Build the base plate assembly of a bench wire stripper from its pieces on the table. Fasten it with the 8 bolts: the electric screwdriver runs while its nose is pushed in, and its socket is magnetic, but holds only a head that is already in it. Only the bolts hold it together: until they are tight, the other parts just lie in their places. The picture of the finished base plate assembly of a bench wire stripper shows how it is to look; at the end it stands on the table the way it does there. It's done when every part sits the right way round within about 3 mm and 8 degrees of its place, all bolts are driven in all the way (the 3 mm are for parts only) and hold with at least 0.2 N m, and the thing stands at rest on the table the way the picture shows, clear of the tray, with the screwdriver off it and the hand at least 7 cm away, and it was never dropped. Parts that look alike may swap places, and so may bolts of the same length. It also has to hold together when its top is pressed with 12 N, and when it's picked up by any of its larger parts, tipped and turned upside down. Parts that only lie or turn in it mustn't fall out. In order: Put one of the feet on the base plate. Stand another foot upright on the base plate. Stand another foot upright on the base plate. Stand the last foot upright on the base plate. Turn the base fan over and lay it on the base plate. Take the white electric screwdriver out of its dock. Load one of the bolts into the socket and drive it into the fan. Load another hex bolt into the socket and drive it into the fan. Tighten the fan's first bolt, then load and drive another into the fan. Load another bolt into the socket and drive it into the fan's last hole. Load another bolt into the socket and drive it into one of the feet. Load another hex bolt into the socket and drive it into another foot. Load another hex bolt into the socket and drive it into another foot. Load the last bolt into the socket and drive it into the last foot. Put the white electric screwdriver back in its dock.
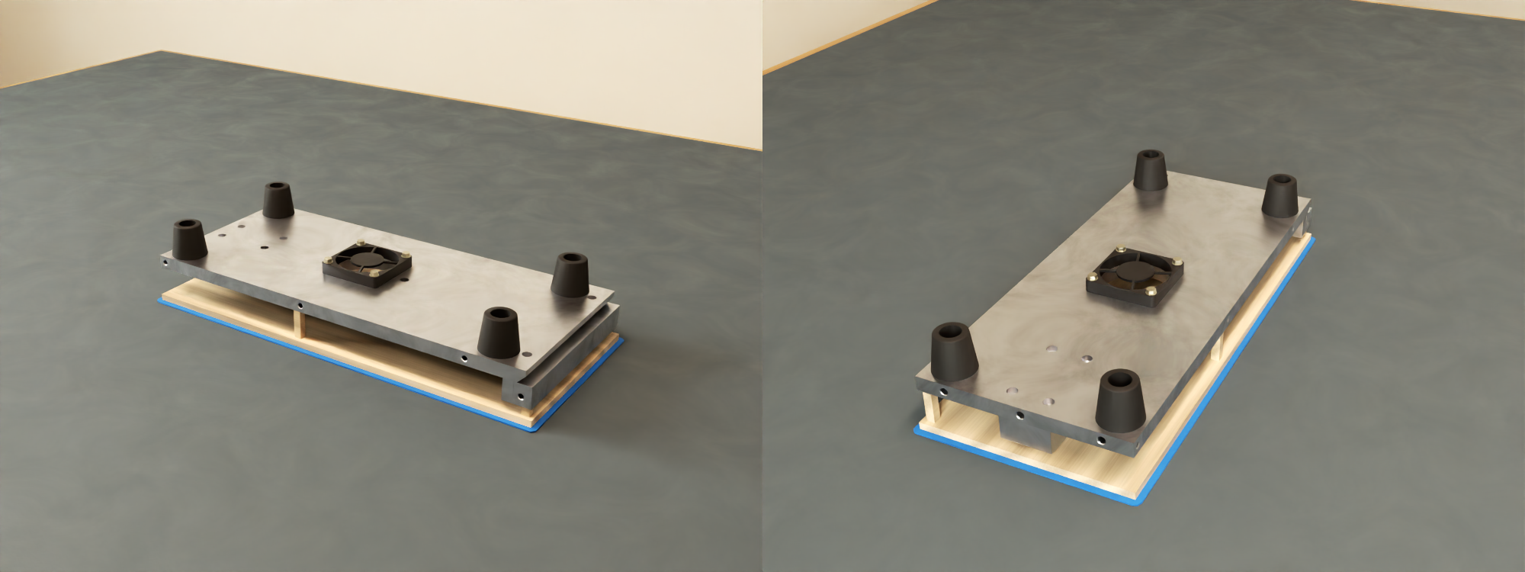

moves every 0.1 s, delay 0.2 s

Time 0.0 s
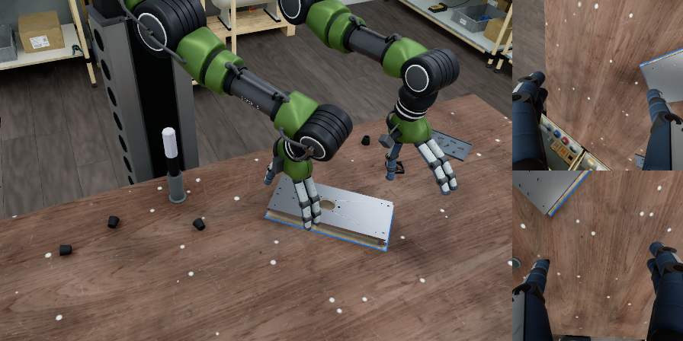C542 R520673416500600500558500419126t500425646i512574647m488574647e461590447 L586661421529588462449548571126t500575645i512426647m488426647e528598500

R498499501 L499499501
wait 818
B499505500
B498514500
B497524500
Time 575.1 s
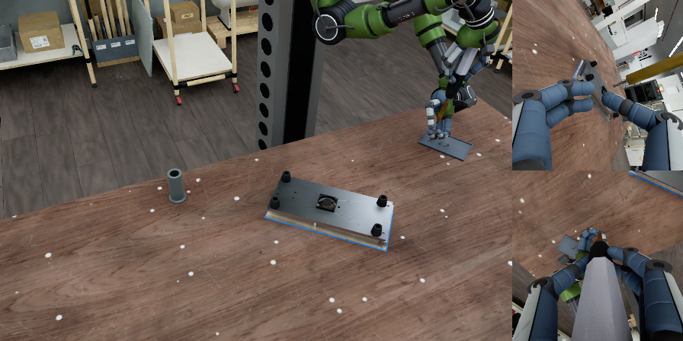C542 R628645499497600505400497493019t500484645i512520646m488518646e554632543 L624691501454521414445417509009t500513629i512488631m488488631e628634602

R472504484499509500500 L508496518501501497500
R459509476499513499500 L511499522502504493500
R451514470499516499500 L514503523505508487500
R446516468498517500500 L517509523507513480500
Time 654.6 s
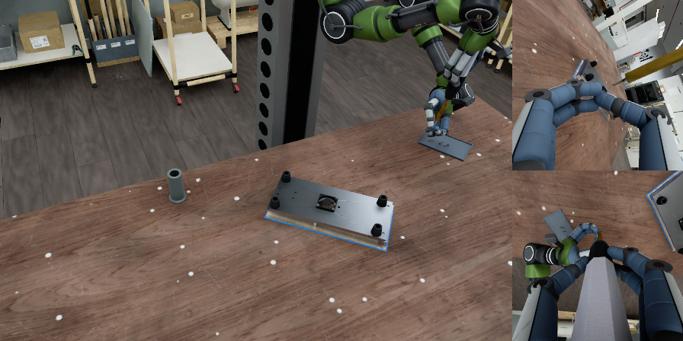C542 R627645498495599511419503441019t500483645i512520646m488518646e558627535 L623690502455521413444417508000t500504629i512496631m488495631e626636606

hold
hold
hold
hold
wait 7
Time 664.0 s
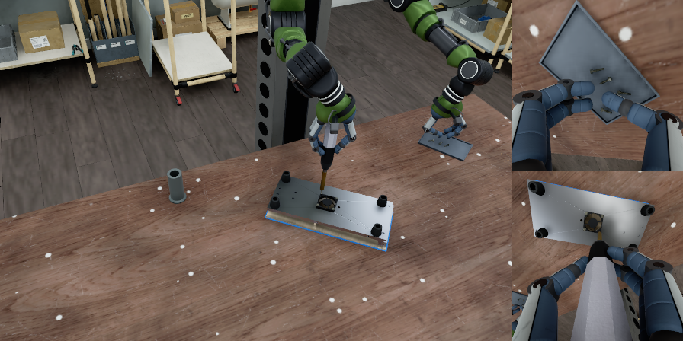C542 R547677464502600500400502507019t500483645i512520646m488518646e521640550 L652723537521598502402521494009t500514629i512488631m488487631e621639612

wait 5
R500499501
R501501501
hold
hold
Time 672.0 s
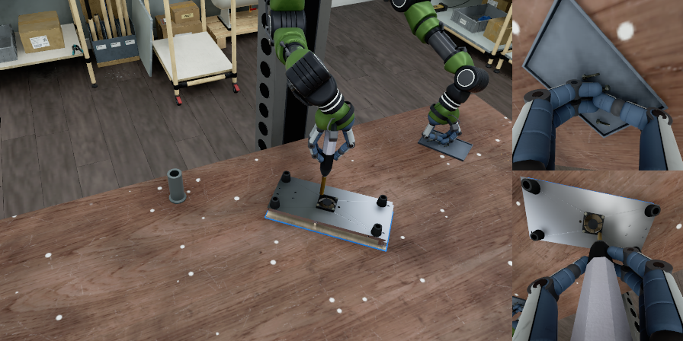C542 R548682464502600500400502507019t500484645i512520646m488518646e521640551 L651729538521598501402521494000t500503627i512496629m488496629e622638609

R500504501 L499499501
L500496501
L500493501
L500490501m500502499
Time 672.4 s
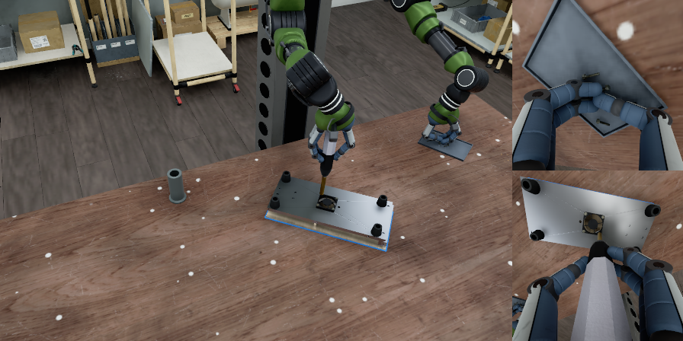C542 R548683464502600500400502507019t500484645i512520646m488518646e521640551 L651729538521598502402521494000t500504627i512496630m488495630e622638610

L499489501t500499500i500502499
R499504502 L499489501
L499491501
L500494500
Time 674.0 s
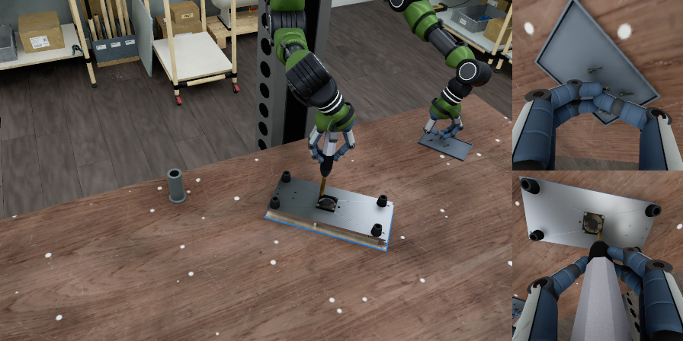C542 R548683464502600500400502507019t500484645i512520646m488518646e521640551 L651724538521598502402521494000t500504628i512496630m488495630e621638612

hold
R500504501
hold
hold
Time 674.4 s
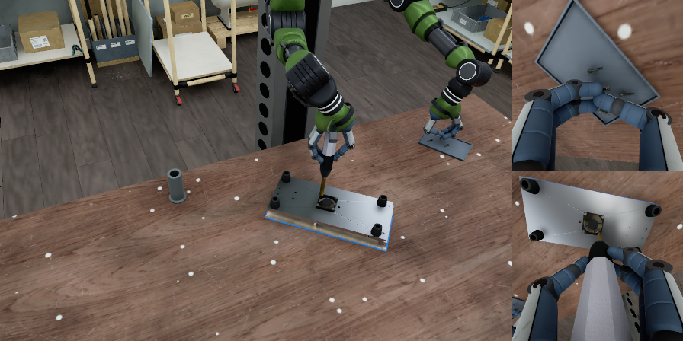C542 R548683464502600500400502507019t500484645i512520646m488518646e521640551 L651724538521598502402521494000t500504628i512496630m488495630e621638612

hold
R499504501
hold
hold
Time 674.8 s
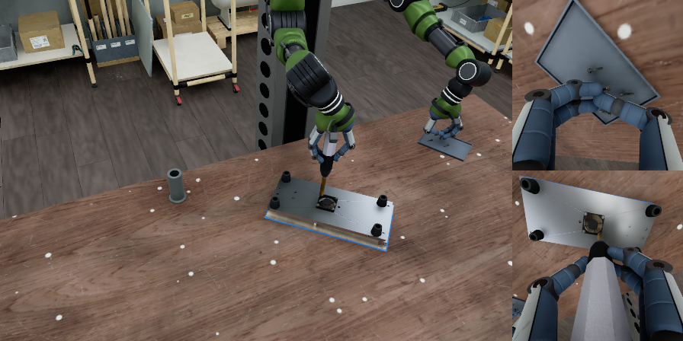C542 R548683464502600500400502507019t500483645i512520646m488518646e521640551 L651724538521598502402521494000t500504628i512496630m488495630e621638612

hold
hold
hold
Rm500478491
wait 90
R500496501 L499492500499500501500
R501486501 L498481498498500502500
R511478499500499500500 L494474489492498507500
R525472496499498501500 L490471478485495514500
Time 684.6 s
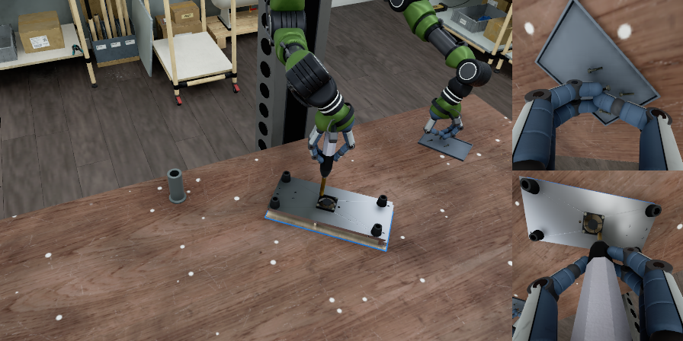C542 R548683464502600500400502507019t500483645i512520646m488518646e521641551 L651723538521598501402521494000t500504628i512496630m488495630e620639612

R540467495499496501500 L487471470479493519500
R550466496499495502500 L487471467476492522500
R555466498500495502500 L486471466474492524500
R556465501500495501500 L485471466474492524500
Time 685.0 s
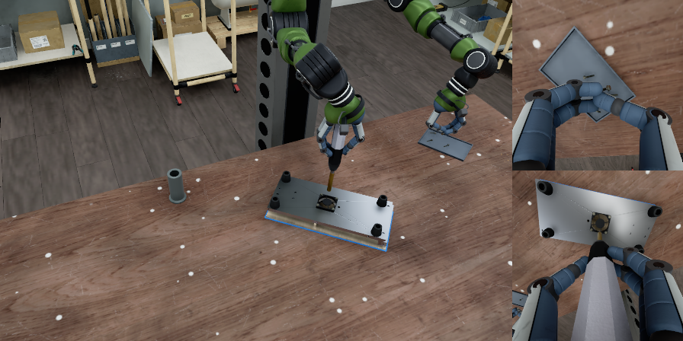C542 R556674463501600500400501504019t500483645i512520646m488518646e524639546 L647714530506599485401504487000t500504628i512497630m488495630e621639615

R556465506500495501500 L484471466473491524500
R555465510499495500500 L482472467473491524500
R555466514499495500500 L483473467473491524500
R555467517499496500500 L483474466473491524500
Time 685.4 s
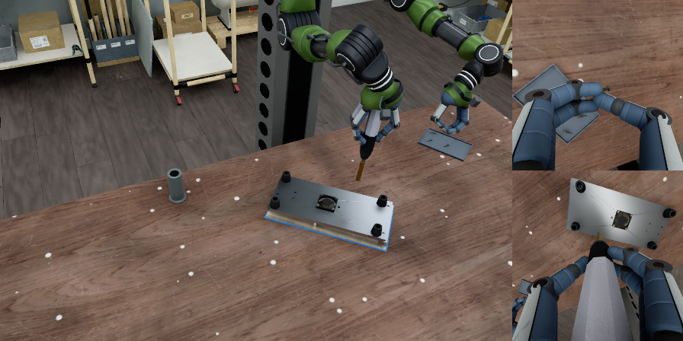C542 R575663463498600500400498498019t500483645i512520646m488518646e532636540 L642704517483588456406473481000t500504628i512497630m488495630e622639616

R555467519499496500500 L483475465474491525500
R555466520500496499500 L482475465474491525500
R554466522500496499500 L481474465474491525500
R553466524500496499500 L481474466474491524500m500503499
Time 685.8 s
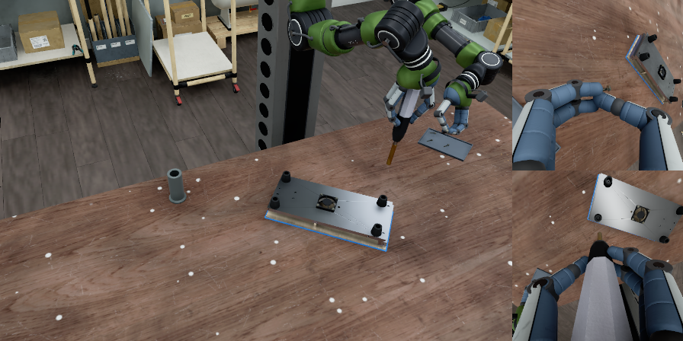C542 R593653469498600498400498493019t500483645i512520646m488518646e540634536 L636695504467563430419443485000t500503628i512497630m488495630e624638613

R552466527500496499500 L483477470477492521500
R551466529500496498500 L487481476481493517500
R549467532500497498500 L492487485487495511500t500498499i500502499
R548468533500497498500 L496492493m500503498
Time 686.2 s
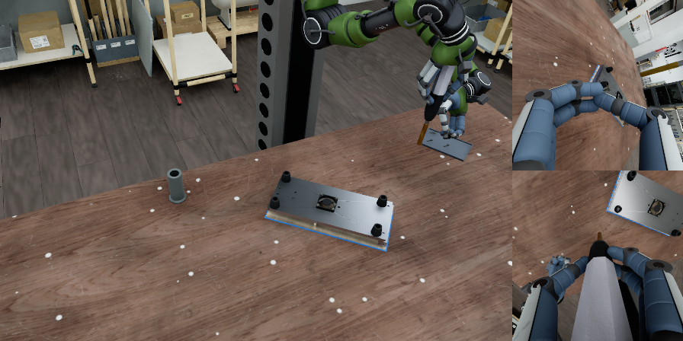C542 R611642477499600498401499488019t500483645i512520646m488518646e550630534 L629687493462531413438421499000t500504628i512497630m488496630e627635603

R540472531500497498500 Lt500499500m500502499
R531477526 Li500501500
R518485517
hold
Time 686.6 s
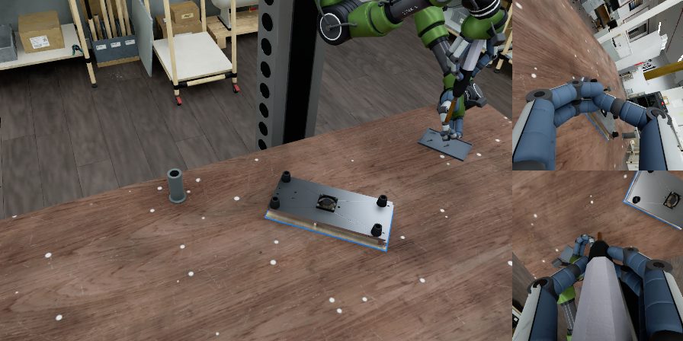C542 R627632487501600498401500485019t500483645i512520646m488518646e558626535 L628684489463521410444417504000t500503628i512498630m488496630e628633600

R502496503
hold
hold
L499499501
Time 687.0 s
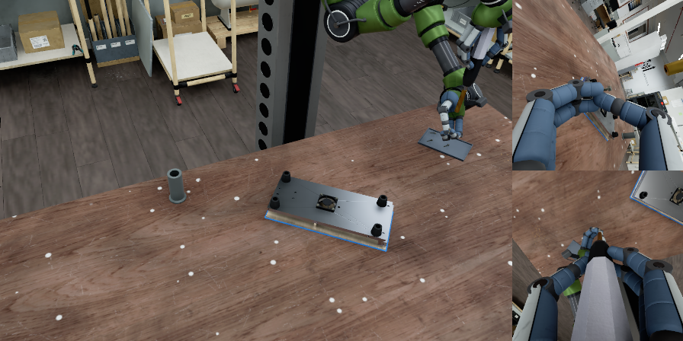C542 R630630490501600498401501484019t500483645i512520646m488518646e560626535 L628684489463521410444417504000t500504628i512498630m488496631e628633600

hold
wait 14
Li500500499
Lt500500501
Li500499500m500501500
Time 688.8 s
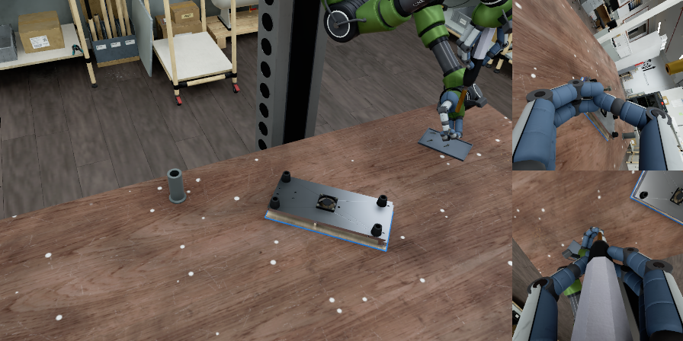C542 R630630490501600499401501484019t500483645i512520646m488518646e560626535 L628684489463521410444417504000t500504628i512498630m488496631e628633599

hold
Lt500499499i500502499m500503499
Lt500499499i500502499
hold
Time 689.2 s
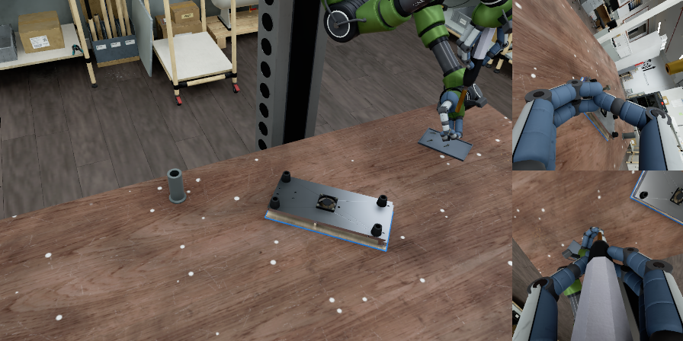C542 R630630490501600499401501484019t500483645i512520646m488518646e560626535 L628684489463521410444417504000t500504629i512496631m488495631e628633599

Lm500502499
hold
hold
hold
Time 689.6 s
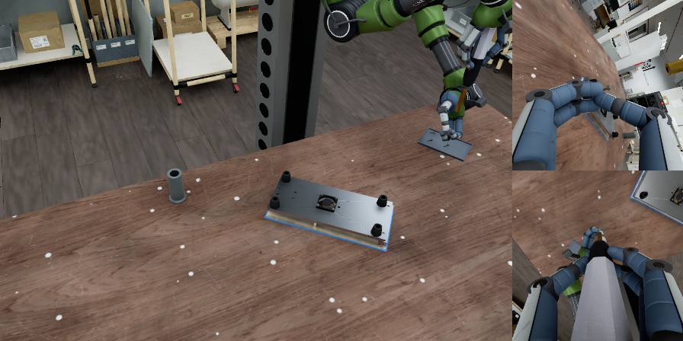C542 R630630490501600499401501484019t500483645i512520646m488518646e560626535 L628684489463521410444417504000t500504628i512497630m488496631e628633599

hold
hold
hold
hold
hold
hold
hold
hold
hold
hold
Ri500474488
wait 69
R499500501500498500500
R499505502500492500500
R499510502500486500500
R498514501500481500500
R498515501500479499500
R498516501501478499500
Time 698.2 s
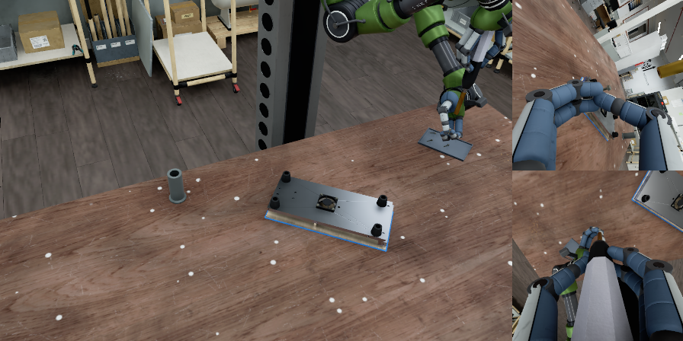C542 R630633490501600499404501472019t500483645i512520646m488518646e559626535 L628684489463521410444417504000t500504628i512497630m488496631e628633599

R499515502501478499500
R499514502500479500500
R498513502500482500500
R498510501500488500500
